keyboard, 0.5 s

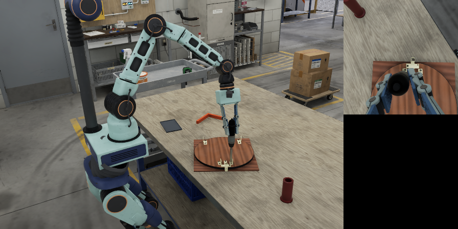R 227 684 1305, 7 95 -30, -98 0 -22, 30. Base. Camera 1635, -3 41 91, 100 6 0

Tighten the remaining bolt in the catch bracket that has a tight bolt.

> r8 x15
